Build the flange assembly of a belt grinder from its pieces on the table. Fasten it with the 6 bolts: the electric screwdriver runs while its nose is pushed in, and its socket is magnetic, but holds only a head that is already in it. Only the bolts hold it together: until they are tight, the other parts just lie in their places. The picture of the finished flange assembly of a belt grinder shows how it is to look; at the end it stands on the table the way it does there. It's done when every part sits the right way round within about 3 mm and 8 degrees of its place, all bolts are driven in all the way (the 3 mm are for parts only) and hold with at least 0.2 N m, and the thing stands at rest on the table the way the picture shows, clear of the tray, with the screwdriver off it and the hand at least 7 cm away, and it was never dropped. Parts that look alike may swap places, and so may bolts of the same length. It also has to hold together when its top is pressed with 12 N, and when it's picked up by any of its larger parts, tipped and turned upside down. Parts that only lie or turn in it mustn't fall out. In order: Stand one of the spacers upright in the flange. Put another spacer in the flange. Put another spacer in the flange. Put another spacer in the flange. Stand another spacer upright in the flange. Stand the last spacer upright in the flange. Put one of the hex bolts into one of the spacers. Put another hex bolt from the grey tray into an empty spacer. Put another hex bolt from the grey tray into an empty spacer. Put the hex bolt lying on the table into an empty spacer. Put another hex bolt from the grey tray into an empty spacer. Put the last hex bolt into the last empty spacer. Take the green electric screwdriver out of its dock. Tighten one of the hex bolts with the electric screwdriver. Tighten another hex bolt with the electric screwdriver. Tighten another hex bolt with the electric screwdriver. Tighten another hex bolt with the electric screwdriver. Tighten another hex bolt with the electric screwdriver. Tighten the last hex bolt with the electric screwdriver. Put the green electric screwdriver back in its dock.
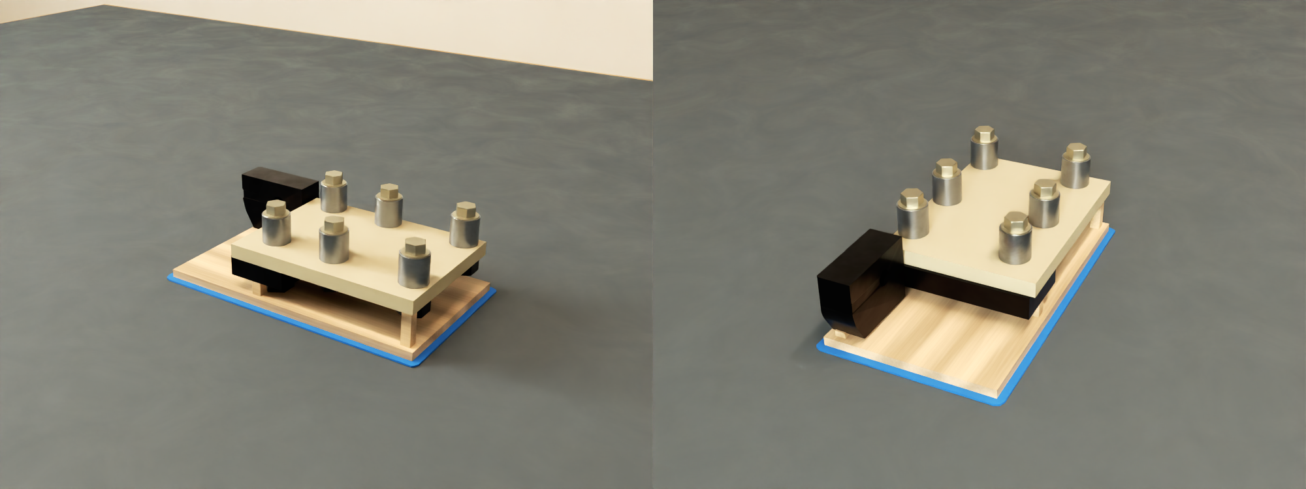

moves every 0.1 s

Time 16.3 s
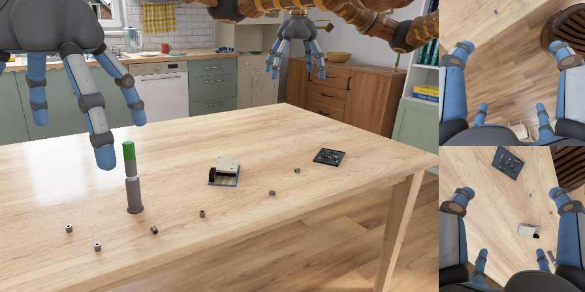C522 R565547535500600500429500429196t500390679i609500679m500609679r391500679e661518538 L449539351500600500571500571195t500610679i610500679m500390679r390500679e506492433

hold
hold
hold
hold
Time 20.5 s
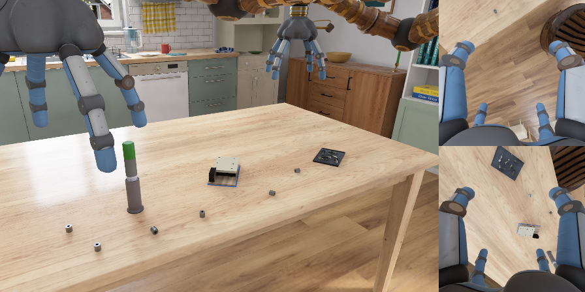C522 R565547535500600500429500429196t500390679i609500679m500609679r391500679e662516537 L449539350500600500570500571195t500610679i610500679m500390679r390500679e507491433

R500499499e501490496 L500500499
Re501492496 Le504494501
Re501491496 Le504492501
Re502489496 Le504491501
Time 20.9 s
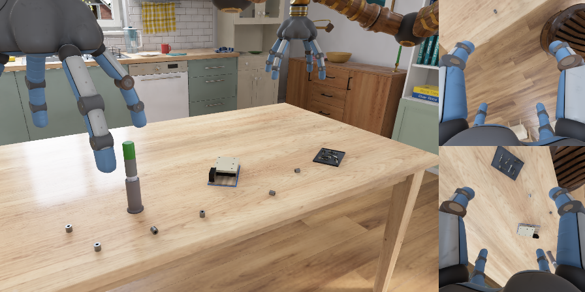C522 R565547535500600500429500429196t500390679i609500679m500609679r391500679e663512535 L449539350500600500570500571195t500610679i610500679m500390679r390500679e508487433

Re502489495 Le504492500
Re502490495 Le504492500
Re501489495 Le504491500
Re501489495 Le504491500
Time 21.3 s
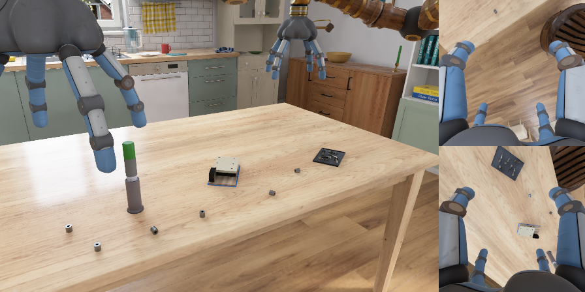C522 R565547535500600500429500429196t500390679i609500679m500609679r391500679e665507533 L449539350500600500570500571195t500610679i610500679m500390679r390500679e509483433

Re501490496
Re500490496 L500499499e503492500
R501498499
Re500491497 Le503494500
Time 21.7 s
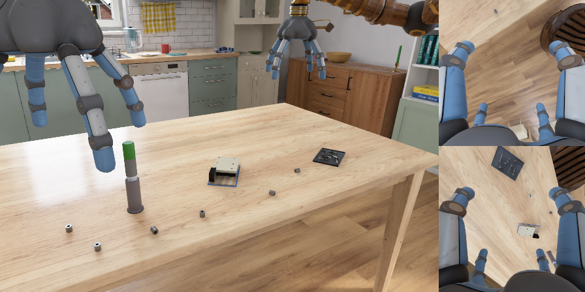C522 R565547535500600500429500429196t500390679i609500679m500609679r391500679e666504532 L449540350500600500570500571195t500610679i610500679m500390679r390500679e510479433

L501499499
Re499492497 Le503493500
hold
hold
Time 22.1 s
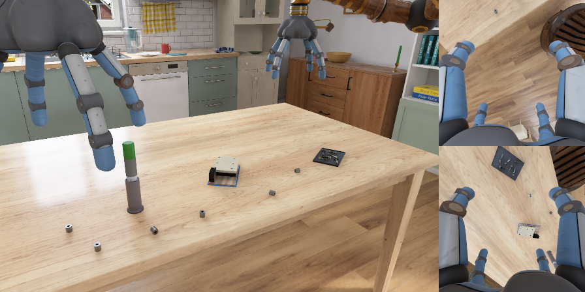C522 R565547535500600500429500429196t500390679i609500679m500609679r391500679e666501530 L449539350500600500570500571195t500610679i610500679m500390679r390500679e511477433

hold
hold
hold
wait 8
L500498498
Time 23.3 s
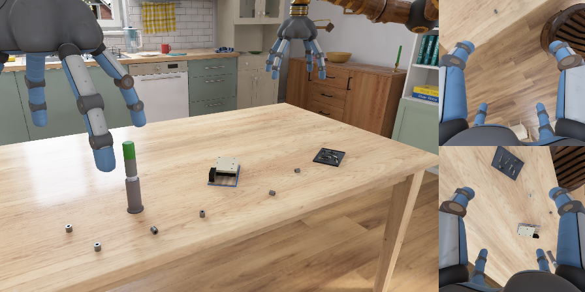C522 R565547535500600500429500429196t500390679i609500679m500609679r391500679e666501530 L449539350500600500571500571195t500610679i610500679m500390679r390500679e511477433

L499498498499500501500
L499498498e504506500
L499498499499500501500
L499497499499500501500e504508500
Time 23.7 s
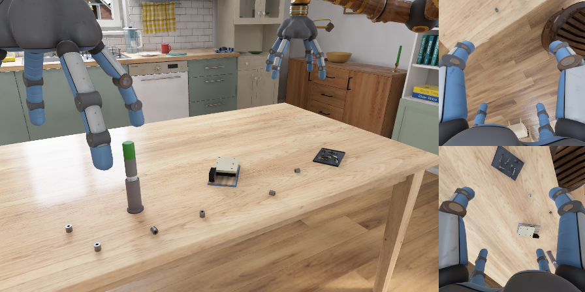C522 R565547535500600500429500429196t500390679i609500679m500609679r391500679e667500530 L448538350499600498570502571195t500610679i610500679m500390679r390500679e512478433

L498497499499500501500
L498497498498500502500e505511500
L497496498498500502500e506513499
L497496499498501502500e506513499
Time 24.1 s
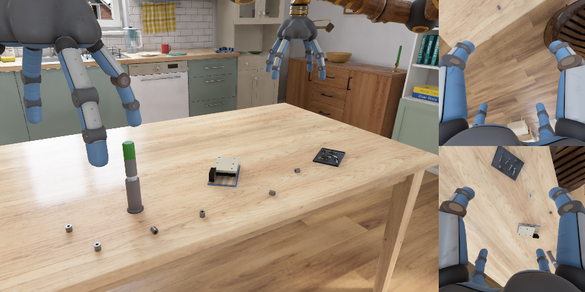C522 R565547535500600500429500429196t500390679i609500679m500609679r391500679e667501530 L447537350497600496570505571195t500610679i610500679m500390679r390500679e513483433

L497496499498501502500e506513499
L497496500498500502500e507515499
L496494501498501503500e508515499
L496495501497501503500e508516498
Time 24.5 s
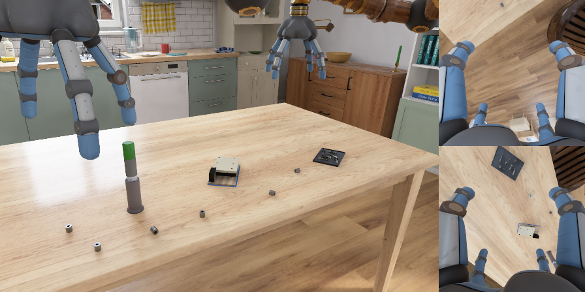C522 R565547535500600500429500429196t500390679i609500679m500609679r391500679e667501530 L445535350493599492571510570195t500610679i610500679m500390679r390500679e516489432

L496495502497501503500e509517498
L496494503497501503500e509517497
L496494504497502503500e509518496
L496494505497502503500e509519496
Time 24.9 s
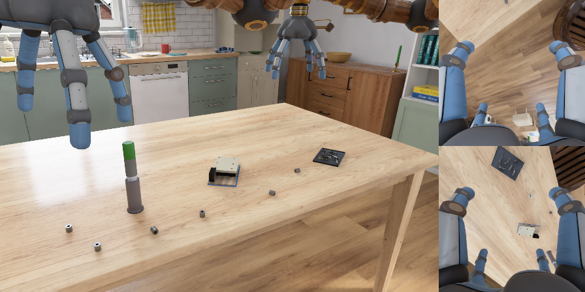C522 R565547535500600500429500429196t500390679i609500679m500609679r391500679e666501530 L443533352489599487572517568195t500610679i610500679m500390679r390500679e520496431

L496494506497502503500e510520495
L496494507497503504500e511520494
L497494508497503504500e512520493
L497495510497503503500e512521492
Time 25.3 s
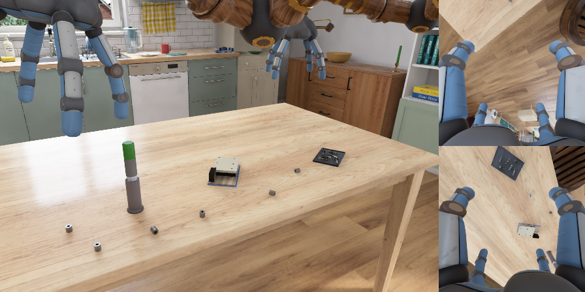C522 R565547535500600500429500429196t500390679i609500679m500609679r391500679e666501530 L441530356483597483573524564195t500610679i610500679m500390679r390500679e525505428

L498495512497504503500e512522492
L498496514497505504500e513523491
L499496515497505504500e513523490
L500496517497505503500e513522488
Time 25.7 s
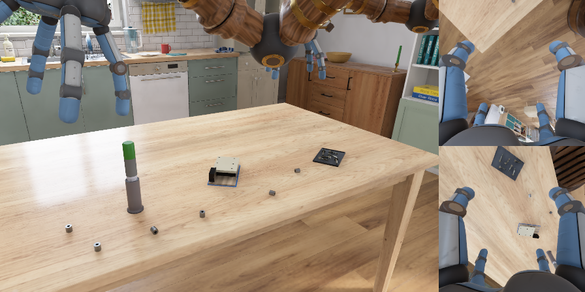C522 R565547535500600500429500429196t500390679i609500679m500609679r391500679e666501530 L440528362477595479576531558195t500610679i610500679m500390679r390500679e530515424

L501498518497505503500e514522487
L502499520497506503500e515522486
L504500521497507502500e514522485
L505500524497507502500e514522484
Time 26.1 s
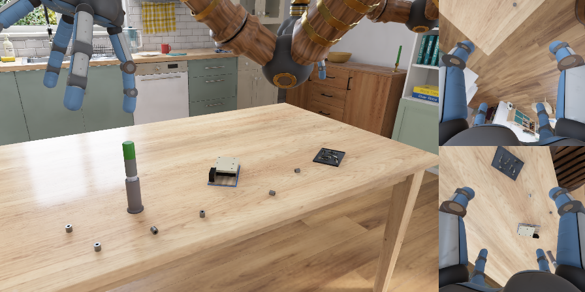C522 R565547535500600500429500429196t500390679i609500679m500609679r391500679e667501530 L440527371471593476579537549195t500610679i610500679m500390679r390500679e537525418

L504499527498507504500e514522483
L502496531498507505500e512520482
L499491535499507507500e508517483
L496485537501505509500e503512486
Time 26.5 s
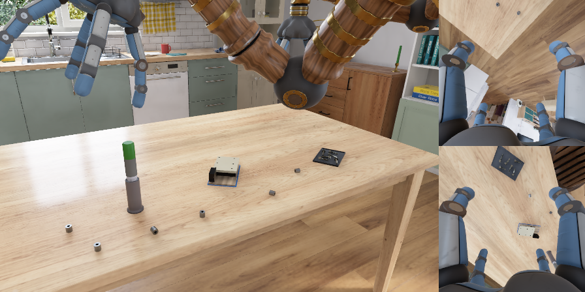C522 R565547535500600500429500429196t500390679i609500679m500609679r391500679e667501530 L441525386462589475580545539195t500610679i610500679m500390679r390500679e543534410

L494482537502504510500e499508489
L494481538503504511500e498507490
L497482540503504510500e498507490
L501484541504504510500e498506490
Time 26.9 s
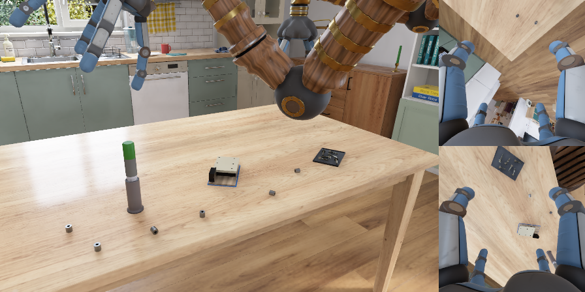C522 R565547535500600500429500429196t500390679i609500679m500609679r391500679e666501530 L438517403448583480575556536195t500610679i610500679m500390679r390500679e542538405

L504487543504505509500e499506490
L508490544504506508500e500507489
L512492545505506508500e501507489
L515496545505507507500e501508488
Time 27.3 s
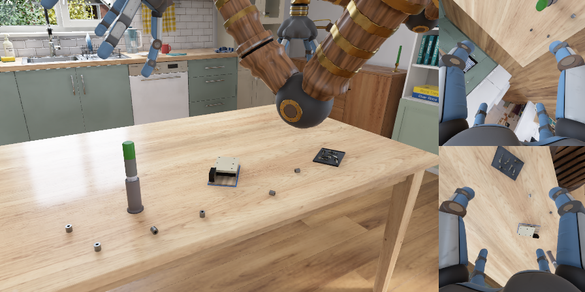C522 R565547535500600500429500429196t500390679i609500679m500609679r391500679e667501530 L441513424436576488570563534195t500610679i610500679m500390679r390500679e543541401

L519499546505507506500e501507488
L523503545505507505500e502507488
L527507544506508503500e502507488
L526511540507508501500e498507486
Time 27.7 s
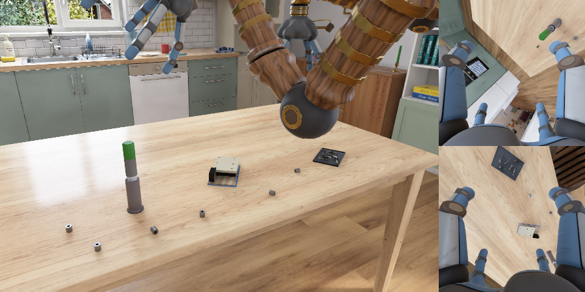C522 R565547535500600500429500429196t500390679i609500679m500609679r391500679e666501530 L451514445430572499568566531195t500610679i610500679m500390679r390500679e544544395

L516512528508508498500e492505485
L500511511508508494500e486502485
L489507497508507492500e482500486
L484504490509506492500e481499486
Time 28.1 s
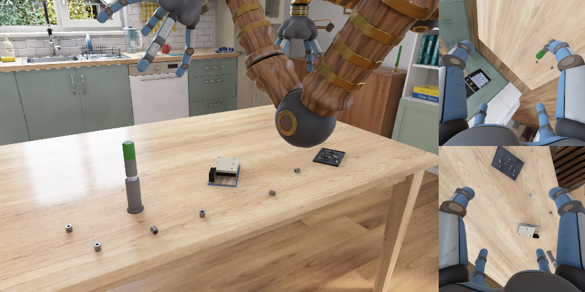C522 R565547535500600500429500429196t500390679i609500679m500609679r391500679e666501530 L454520453436575514575559530195t500610679i610500679m500390679r390500679e540546389

L484501487509506492500e481499485
L485499485508506493500e481498484
L487498485508506493500e482499484
L489498484508506493500e483499484
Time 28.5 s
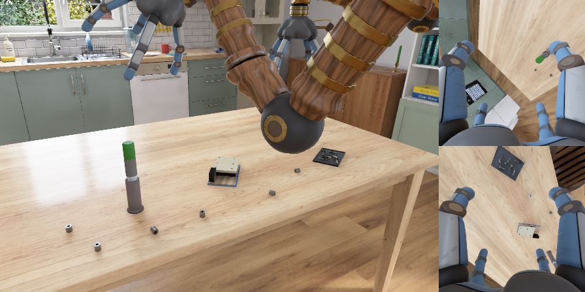C522 R565547535500600500429500429196t500390679i609500679m500609679r391500679e667501530 L448520449446579528583547530195t500610679i610500679m500390679r390500679e532546382

L490496483508505494500e484499483
L491495482508505494500e485499482
L493495482508506494500e486499482
L495493482508506495500e487499481
